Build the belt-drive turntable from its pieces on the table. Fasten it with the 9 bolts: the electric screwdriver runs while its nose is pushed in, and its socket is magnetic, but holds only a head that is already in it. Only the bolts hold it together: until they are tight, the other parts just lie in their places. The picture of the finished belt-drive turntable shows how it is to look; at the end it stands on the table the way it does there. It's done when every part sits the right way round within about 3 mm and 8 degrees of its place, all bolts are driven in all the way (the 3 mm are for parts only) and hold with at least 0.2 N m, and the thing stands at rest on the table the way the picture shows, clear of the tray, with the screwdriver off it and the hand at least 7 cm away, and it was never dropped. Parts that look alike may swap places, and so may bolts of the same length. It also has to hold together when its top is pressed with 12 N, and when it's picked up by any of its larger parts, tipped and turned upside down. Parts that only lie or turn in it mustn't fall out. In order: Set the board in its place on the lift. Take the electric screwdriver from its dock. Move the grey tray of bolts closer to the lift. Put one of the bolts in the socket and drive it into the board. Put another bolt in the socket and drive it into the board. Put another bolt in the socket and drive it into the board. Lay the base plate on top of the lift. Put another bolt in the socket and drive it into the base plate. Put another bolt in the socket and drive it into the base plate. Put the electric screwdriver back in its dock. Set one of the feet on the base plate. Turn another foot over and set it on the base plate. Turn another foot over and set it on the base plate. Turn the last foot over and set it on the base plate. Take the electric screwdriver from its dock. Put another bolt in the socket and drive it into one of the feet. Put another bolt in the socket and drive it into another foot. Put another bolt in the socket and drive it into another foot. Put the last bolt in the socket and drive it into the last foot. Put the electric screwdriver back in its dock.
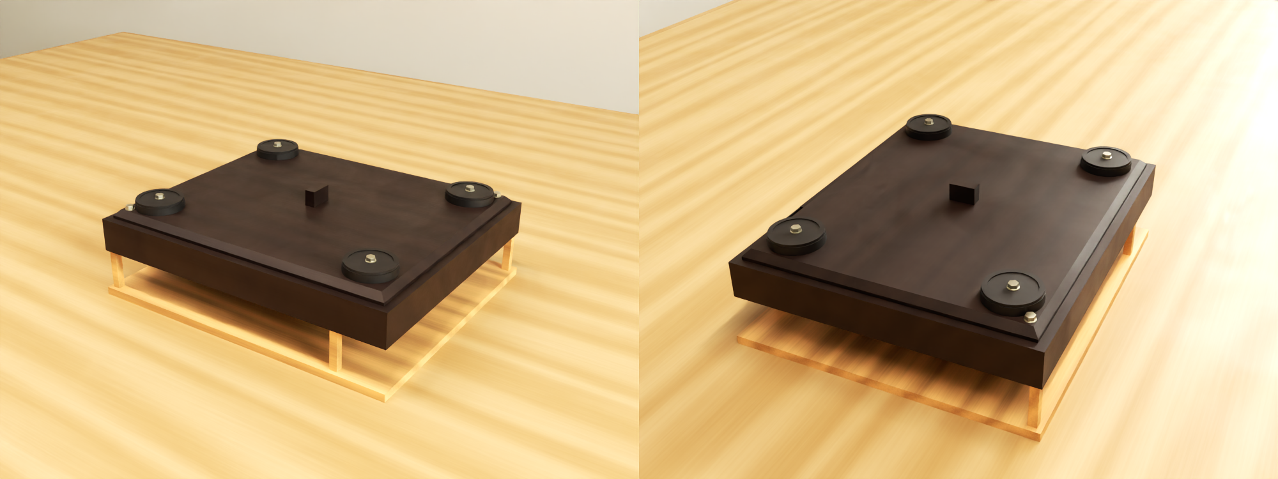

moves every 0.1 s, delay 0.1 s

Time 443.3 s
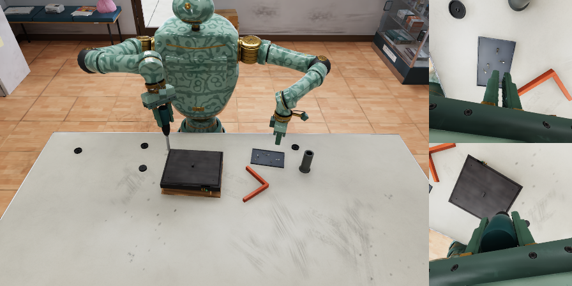C543 R452677467514597479421498439037e380637511 L563719487501600501472501404008e607662544

hold
hold
hold
hold
hold
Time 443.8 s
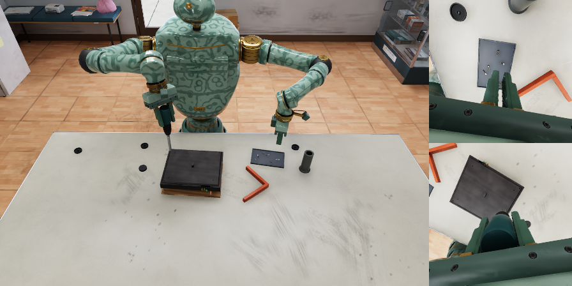C543 R452676467515597479421499439037e381637511 L563719487501600501472501404008e608662544

hold
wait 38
L500501501
L500505502
L499512503
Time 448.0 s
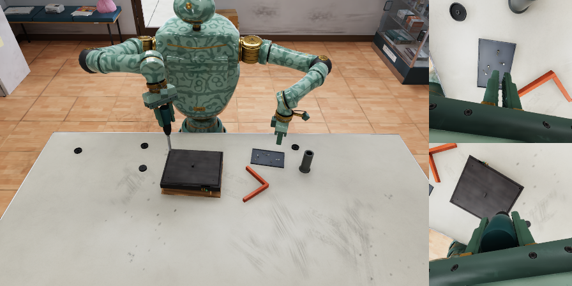C543 R452677467515597479421499439037e381637511 L563720487501600501472501404008e608662544

L498519504
L497526505
L498531506500499500500
L499532505
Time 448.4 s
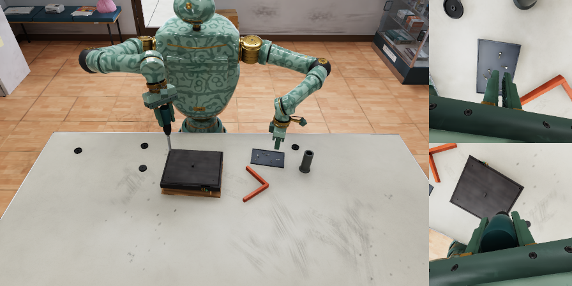C543 R452677467515597479421499439037e381637511 L562729489501600501472501404008e608665544

L499529503
L500522502
L500515501
L500508501
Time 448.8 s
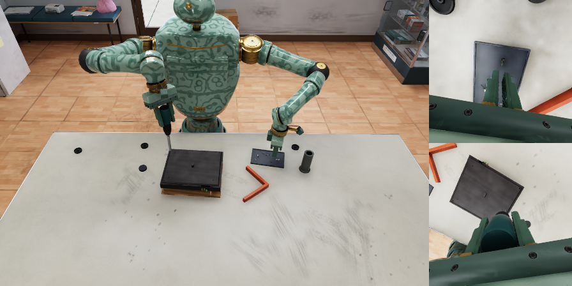C543 R452677467515597479421499439037e381637511 L562741490501600501473501404008e607669544

L500503501
hold
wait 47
L500500500
L501501500
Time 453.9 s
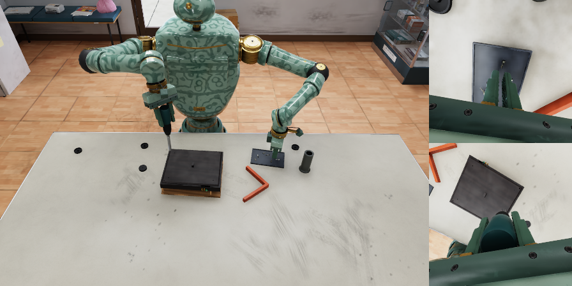C543 R452677467515597479421499439037e381637511 L562743490501600501473501404008e607670544

L502502500500501500500
L503503500500502500500
L503503500499502500500
L503503500499502500500
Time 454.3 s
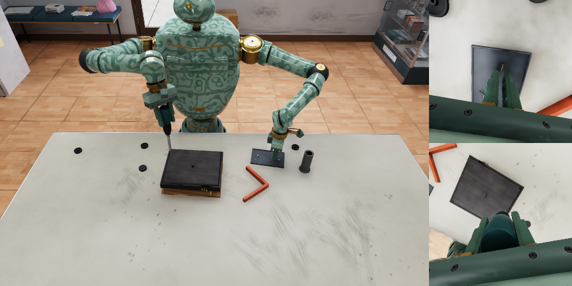C543 R452677467515597479421499439037e381637511 L563744490501600501471501404008e607670544

L502504500500502500500
L502505500
L501504501
L500504501
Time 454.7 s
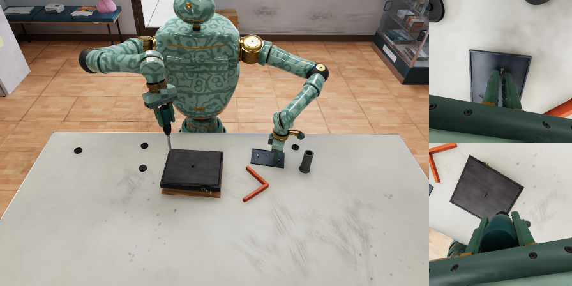C543 R452677467515597479421499439037e381637511 L564746490501600501469501405008e607671544

L500504501
L500503500
L500502500
L500499501
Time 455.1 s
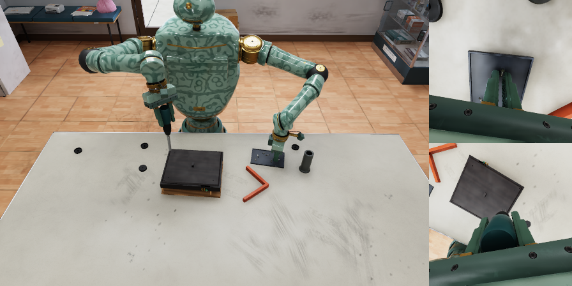C543 R452676467515597479421499439037e381637511 L564747490501600500469501405008e607671544

hold
hold
hold
L500500500
hold
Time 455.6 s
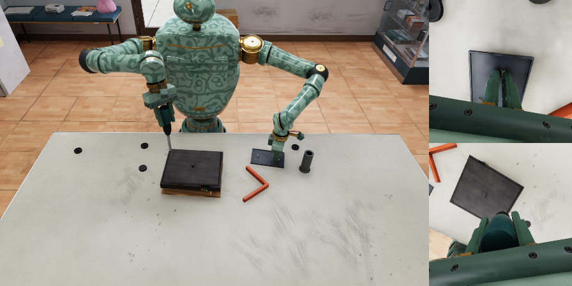C543 R452676467515597479421499439037e381637511 L564747490501600500469501405008e607671544

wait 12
L500499500500500500493
hold
hold
L500500501
hold
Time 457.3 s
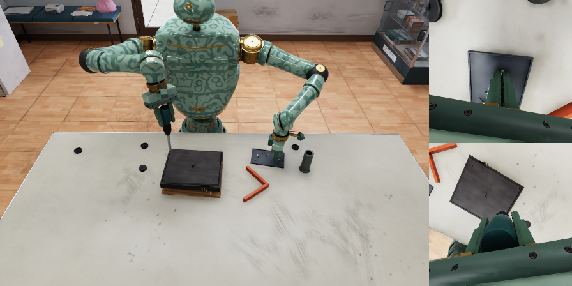C543 R452676467515597479421499439037e381637511 L564747490501600500469501405002e607671544

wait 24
R502498501 L500498501
R507498502 L500493500
R516497504 L499485499500502501500
R528496505500501500500 L497476499500505502500
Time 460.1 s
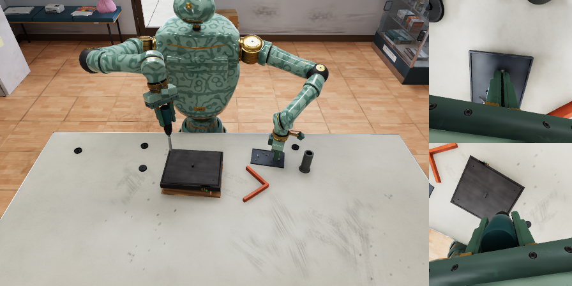C543 R453676467515597479421499439037e382636511 L564746490501600500469501405002e607671544

R539496506 L493473499500511505500
R548495507 L489480497500520509500
R551495507499501500500 L485489496500527513500
R551496507 L483493496499529515500
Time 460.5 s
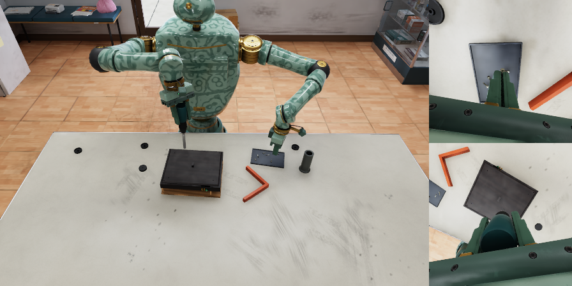C543 R469675469514597479420499440037e395633507 L561736489494600501452498412002e608668545

R550495507500501499500 L483493497497529515500
R549493508500501499500 L483493498495528515500
R550493509499501499500 L483494497494527515500
R551493510499501500500 L483494496493527515500
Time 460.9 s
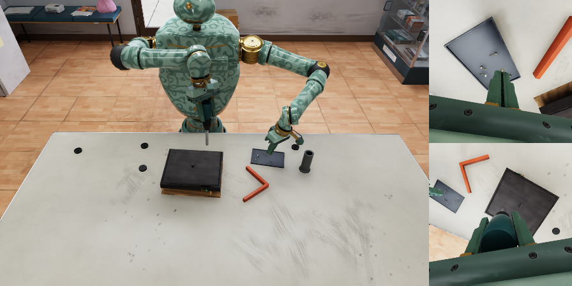C543 R492674472514597479419499441037e415629505 L554734487473596505422481441002e608668544

R549494509499501500500 L483494496491527516500
R546495507499501499500 L483493496489527516500
R536498505 L483493496488525516500
R519505503 L482493496487525517500
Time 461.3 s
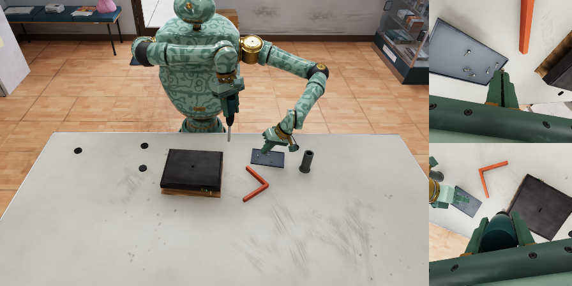C543 R513672475513597478418498443037e437628508 L547731485454588508412456480002e607670542

R506508501 L482493496486524517500
R500504500 L483492497485523517500
R499500500 L484491497483522517500
L484491497482521517500
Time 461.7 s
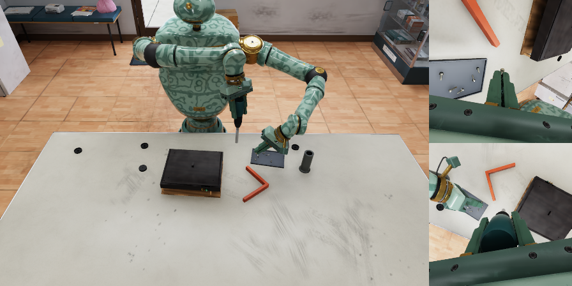C543 R518675476514596478418499443037e442630509 L539728483436576512427435521002e605673540

L484492497481520517500
L484492497480519518500e495507494
L484491496479518519500
L484491496478516518500
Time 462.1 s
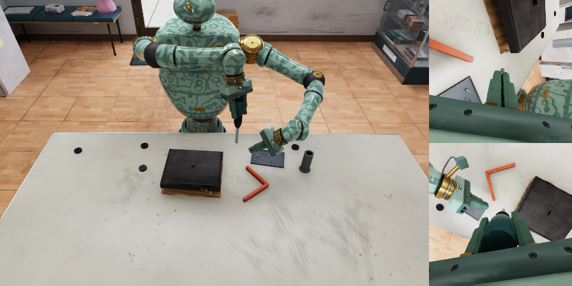C543 R518675476514596478418499443037e442631509 L532725481422561514457431559002e603677538

L483492497478514518500
L484492497477514518500
L485491496476513519500
L485491496476511519500
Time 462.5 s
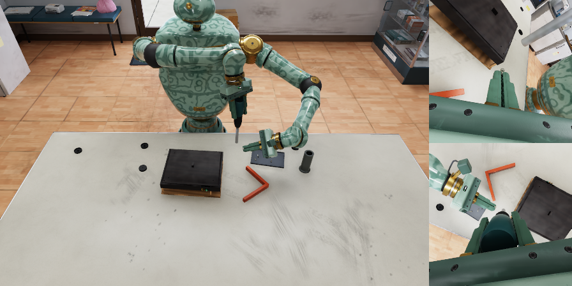C543 R518675476514596478418499443037e442631509 L525721480411543517491449586002e600682536

L485492496476509518500
L486492496477507517500
L489493497481505515500
L492495499486503511500
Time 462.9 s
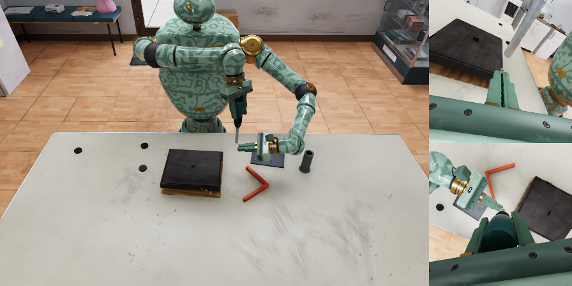C543 R518675475514596478418499443037e442630509 L519718477404523518514483597002e595689534

L495497500491502506500
hold
L500499500499500501500
hold
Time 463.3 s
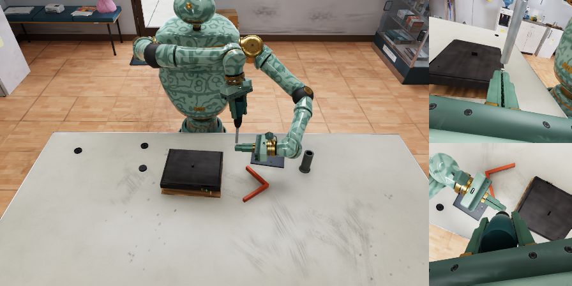C543 R518675476514596478418499443037e442631509 L516717477403515519519499598002e593692533

hold
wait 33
R499501502
R499503502
R498504502
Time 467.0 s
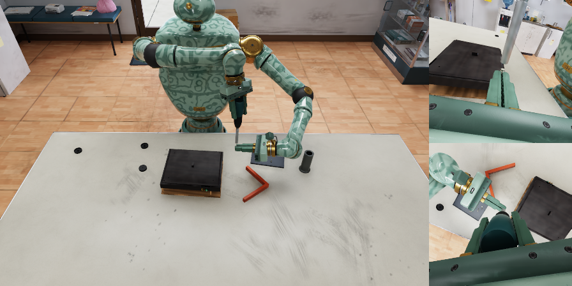C543 R518675476514596478418498443037e442631509 L517717477403515519519499598002e593692533

R498505503
hold
hold
hold
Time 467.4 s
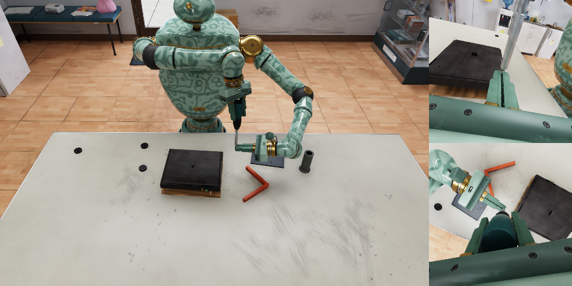C543 R518677476514596478418499443037e441632508 L517717477403515519519499598002e593692533

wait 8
R499500501
R499501501
R499502500
R500502501
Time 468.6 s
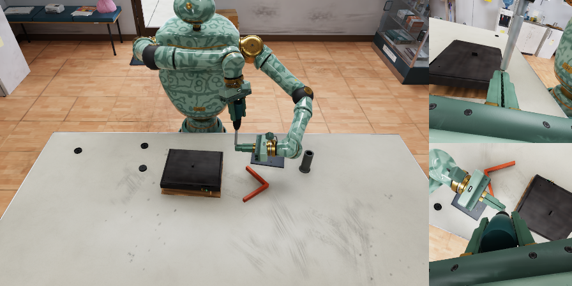C543 R518678476514596478418499443037e440632508 L517717477403515519519499598002e593692533

R500502501
R500502501
R500503501 L499498501500500502500
R500504501 L499497501501500506500
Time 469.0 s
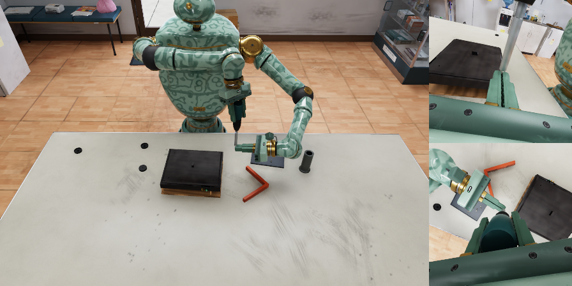C543 R518679476514596478418499443037e440632508 L517717477403515519519499598002e593692533

R500504501 L499497501501500508500
R500505500 L499497501501500509500
L499496501501500508500
L499497501501500507500
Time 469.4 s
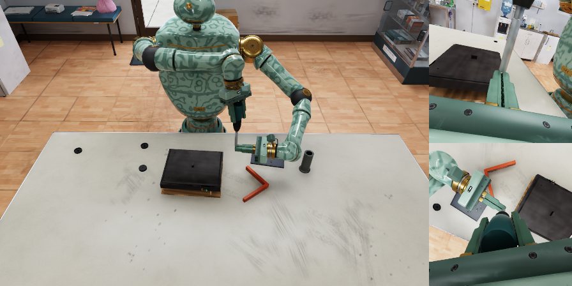C543 R518680476514596478418499443037e440633508 L516717477402506519519500598001e591694533

L499497501501500505500
hold
R499501501
R499499501
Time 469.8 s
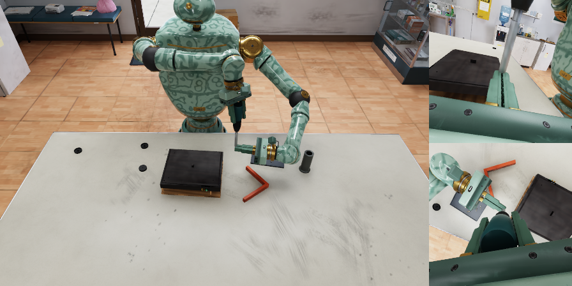C543 R518680476514597478418499443037e440633508 L516717477402500519519499598001e590696533

R500498501
hold
hold
hold
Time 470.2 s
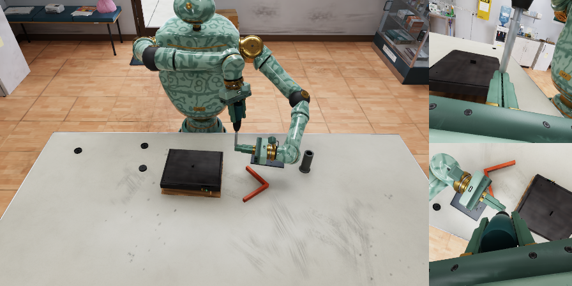C543 R518680476514596478418499443037e440633508 L516717477402499519519499598001e590696533

hold
hold
hold
hold
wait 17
